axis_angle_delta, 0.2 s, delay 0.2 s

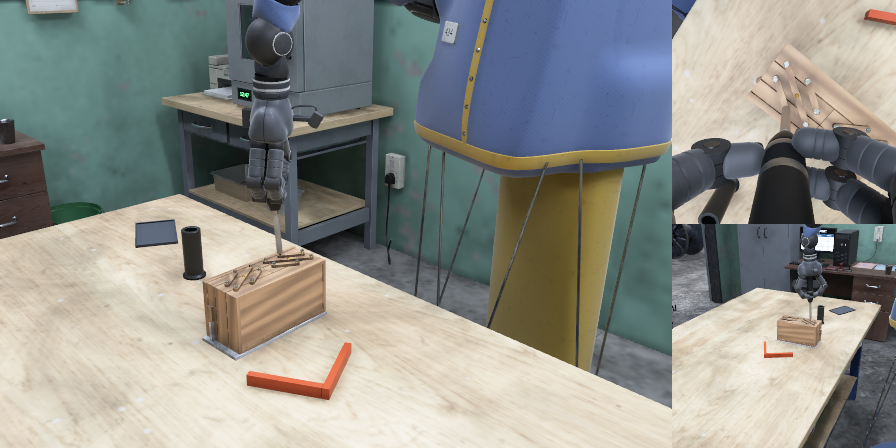R 597 93 228, -1 -6 -100, 55 83 -6, 15, tips 0 -24 159, 15 15 158, -15 13 159. Base. Camera 939 1100 593, -39 -85 -37, -91 41 0

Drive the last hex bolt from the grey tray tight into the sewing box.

position: 0.0 0.0 -0.4; rotation: -0.61 -0.68 -0.40 0.1; gripper: 0.0; thumb: 0.0 1.2 -0.5; index: 0.0 -0.7 -0.3; middle: 0.0 -1.1 -0.5
base: 0.0 0.0 0.0
